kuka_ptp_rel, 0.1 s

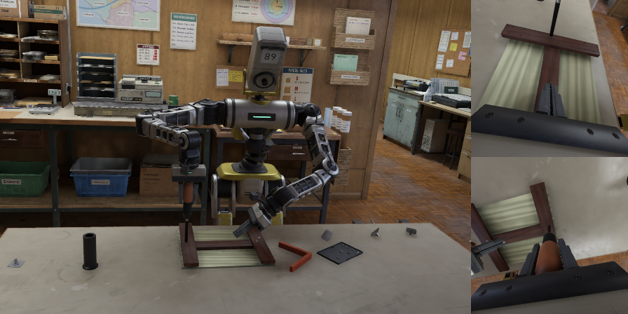R joints 83 58 -83 91 86 -91 33, 478 -322 950, 1 0 -100, 0 -100 0, 35. L joints 52 6 -70 64 -93 51 -54, 466 -140 818, -2 -74 -67, -100 4 0, 2. Torso joints 419. Base. Camera 1879 -429 1515, -94 18 -28, 16 98 6

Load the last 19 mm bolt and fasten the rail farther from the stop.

R: PTP_REL {A1 -0.14, A2 -0.04, A3 -0.04, A4 0.08, A5 -0.08, A6 0.15, A7 0.12}
R: GRIP(24.6)
L: PTP_REL {A1 -0.44, A2 -0.54, A3 -0.04, A4 -1.18, A5 0.18, A6 -0.39, A7 -1.04}
L: GRIP(0.0)
